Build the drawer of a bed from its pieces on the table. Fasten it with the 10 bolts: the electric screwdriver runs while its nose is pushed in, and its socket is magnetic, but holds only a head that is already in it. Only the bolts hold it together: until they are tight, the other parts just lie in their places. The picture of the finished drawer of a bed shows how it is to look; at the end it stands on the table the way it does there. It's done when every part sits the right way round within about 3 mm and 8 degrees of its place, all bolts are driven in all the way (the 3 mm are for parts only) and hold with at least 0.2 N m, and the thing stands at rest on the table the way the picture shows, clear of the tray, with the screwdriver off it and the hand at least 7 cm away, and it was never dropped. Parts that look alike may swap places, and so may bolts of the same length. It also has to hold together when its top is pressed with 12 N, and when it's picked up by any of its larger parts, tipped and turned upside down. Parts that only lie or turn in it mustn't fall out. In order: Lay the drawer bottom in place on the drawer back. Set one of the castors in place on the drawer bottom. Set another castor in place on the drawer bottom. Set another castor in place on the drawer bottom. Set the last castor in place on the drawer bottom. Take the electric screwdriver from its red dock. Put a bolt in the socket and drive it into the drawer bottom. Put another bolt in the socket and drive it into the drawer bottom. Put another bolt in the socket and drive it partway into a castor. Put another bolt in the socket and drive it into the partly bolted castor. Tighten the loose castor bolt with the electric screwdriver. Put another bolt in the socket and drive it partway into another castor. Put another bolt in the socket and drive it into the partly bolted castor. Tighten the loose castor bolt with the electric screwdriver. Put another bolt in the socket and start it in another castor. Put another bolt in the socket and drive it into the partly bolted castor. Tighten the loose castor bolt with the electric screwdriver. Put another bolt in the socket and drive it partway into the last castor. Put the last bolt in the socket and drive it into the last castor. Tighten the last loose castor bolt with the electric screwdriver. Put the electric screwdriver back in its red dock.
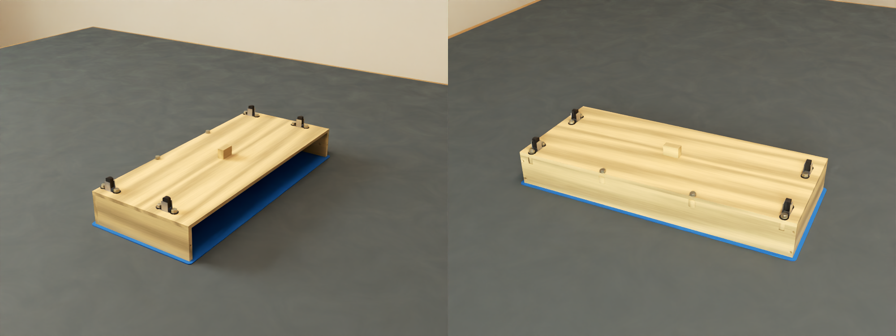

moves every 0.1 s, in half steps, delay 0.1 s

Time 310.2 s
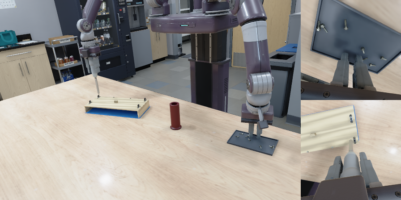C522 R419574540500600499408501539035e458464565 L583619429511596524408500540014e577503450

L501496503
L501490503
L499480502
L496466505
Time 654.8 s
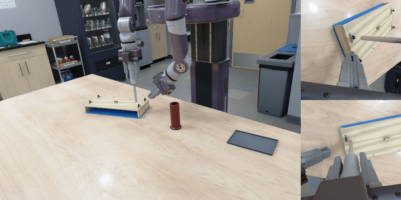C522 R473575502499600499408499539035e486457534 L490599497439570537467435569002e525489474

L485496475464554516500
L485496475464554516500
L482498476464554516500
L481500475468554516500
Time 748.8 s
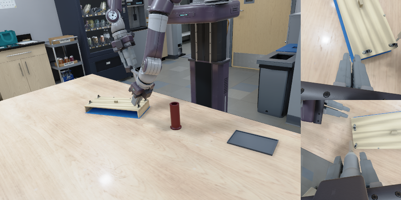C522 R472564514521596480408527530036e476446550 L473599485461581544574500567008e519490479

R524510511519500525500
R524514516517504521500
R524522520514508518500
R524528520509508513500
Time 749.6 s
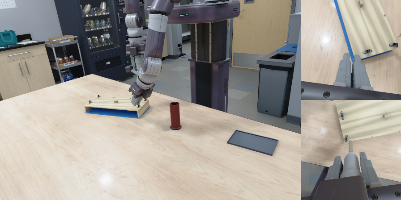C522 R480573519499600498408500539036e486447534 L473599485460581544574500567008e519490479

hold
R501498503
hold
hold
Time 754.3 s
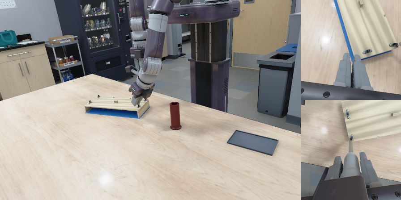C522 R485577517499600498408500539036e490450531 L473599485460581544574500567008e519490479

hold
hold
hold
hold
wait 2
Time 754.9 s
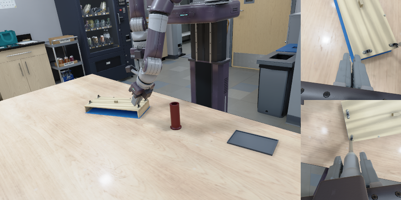C522 R485577517499600498408500539036e490451531 L473599485460581544574500567008e519490479

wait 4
R503498504
hold
R501498503
hold
R501500503
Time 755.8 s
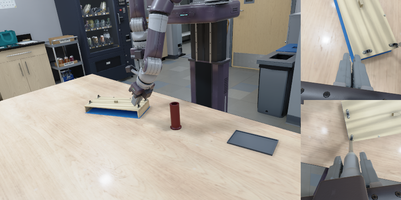C522 R485577517499600498408500539036e490451531 L473599485460581544574500567008e519490479

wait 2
R501498503
hold
R501500503
hold
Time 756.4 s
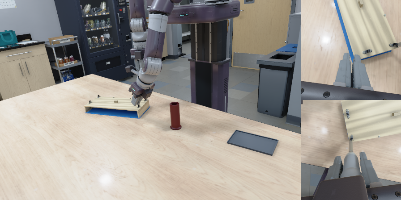C522 R485578518499600498408500539036e490452531 L473599485460581544574500567008e519490479

R499498502
R498498504
hold
hold
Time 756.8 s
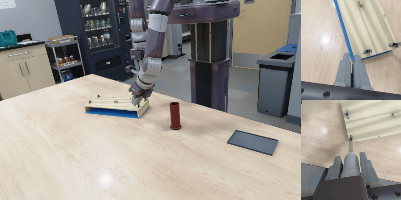C522 R485578518499600498408500539036e489452531 L473599485460581544574500567008e519490479

hold
R498498504
hold
hold
hold
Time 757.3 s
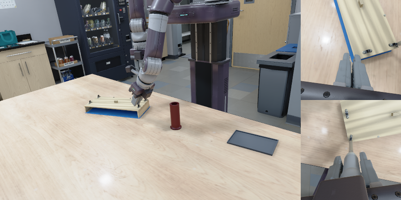C522 R484578518499600498408500539036e489452531 L473599485460581544574500567008e519490479

R498498504
hold
hold
hold
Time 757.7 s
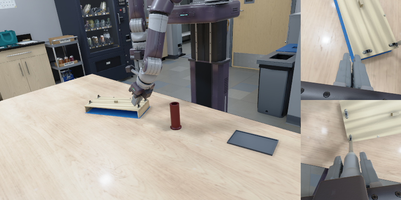C522 R484578518499600498408500539036e489452531 L473599485460581544574500567008e519490479

R498498504
hold
hold
R499498502
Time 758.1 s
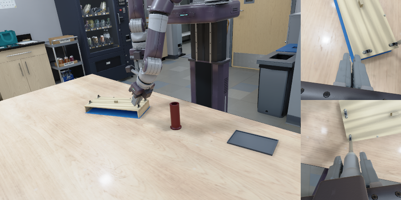C522 R484578518499600498408500539036e488452531 L473599485460581544574500567008e519490479

hold
R501498503
R501498503
R500498504
R500498504
R499498502
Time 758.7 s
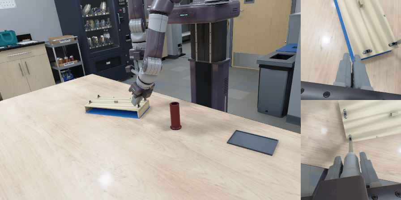C522 R483579519499600498408500539036e488452531 L473599485460581544574500567008e519490479

R499500502
hold
R500498504
hold
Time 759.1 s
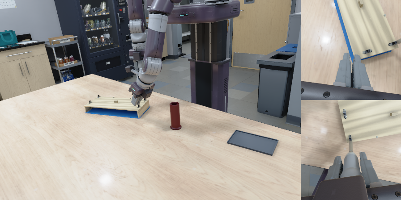C522 R483579519499600498408500539036e488453531 L473599485460581544574500567008e519490479

R501498503
hold
R501500503
hold
hold
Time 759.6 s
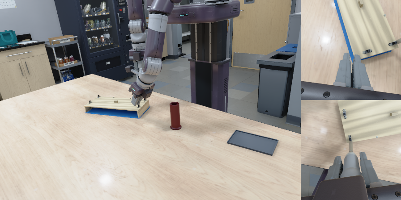C522 R483579519499600498408500539036e488453531 L473599485460581544574500567008e519490479

hold
Re509504522
Re509504522
R501494503e505500509
R503490504
R503484504
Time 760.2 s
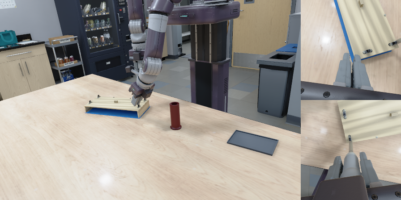C522 R483579519499600498408500539036e488453532 L473600485460581544574500567008e519490479

R502480501
R502482501
R501484503
R501486503
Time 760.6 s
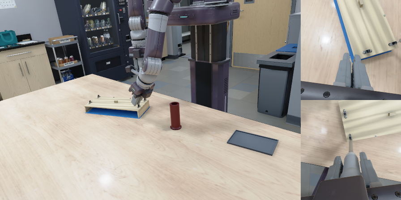C522 R483576519499600498408500539036e489450533 L473599485460581544574500567008e519490479

hold
hold
hold
hold
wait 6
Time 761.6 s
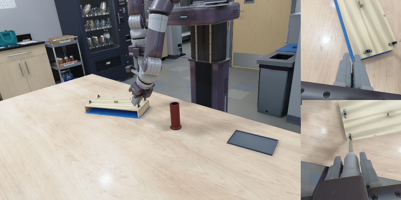C522 R483575519499600498408500539036e489449534 L473599485460581544574500567008e519490479

hold
hold
hold
hold
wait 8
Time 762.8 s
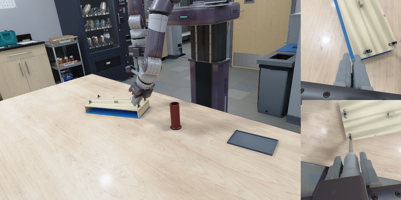C522 R483575519499600498408500539036e489449534 L473599485460581544574500567008e519490479

hold
hold
hold
hold
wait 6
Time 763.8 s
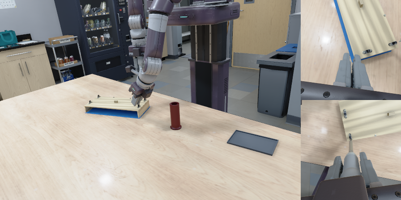C522 R483575519499600498408500539036e489449534 L473599485460581544574500567008e519490479

hold
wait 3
R499494502
R496492503499500502500 L499496502498500499500
R492492503
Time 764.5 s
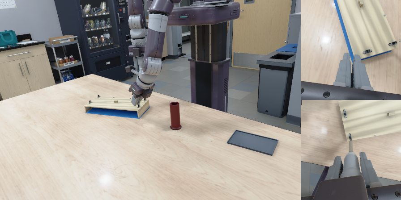C522 R483574519499600498408500539036e489449534 L473599485460581544574500567008e519490479

R489494504
R489494504
R492494503
R496494503 L502498501
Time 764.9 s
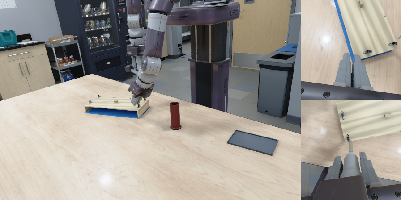C522 R481574519498600498408499539036e487448535 L473599485461581544574500567008e518489479

R498496504499498502500
hold
R501496503500500500500
hold
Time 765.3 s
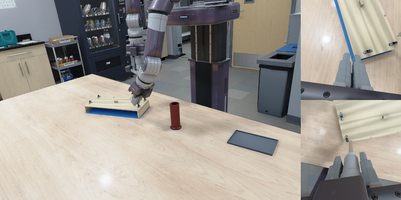C522 R480573519498600497408499538036e487448535 L473599485461581544574500567008e518489479

hold
R502498501
hold
hold
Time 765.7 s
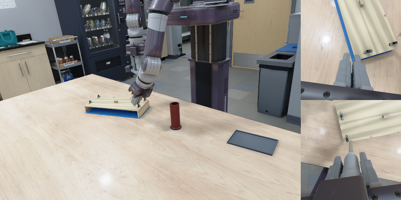C522 R480573519498600498408499538036e487448535 L473599485461581544574500567008e518489479

hold
hold
hold
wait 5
L498498504
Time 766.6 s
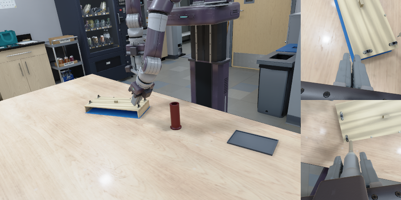C522 R480573519498600498408499538036e487448535 L473599485461581544574500567008e518489479

L494498508
R505498504 L488500516
R509500504 L482502525
R512504503 L472504536
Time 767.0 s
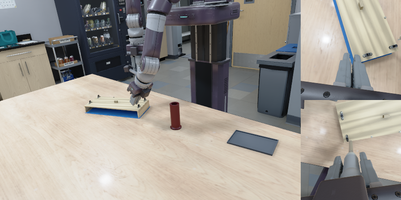C522 R480573519498600498408499538036e487448535 L471599487461581544574500567008e517490481

R512506503 L464508545
R512506503 L462512544
R510508502 L466516539
R508506502 L476514528
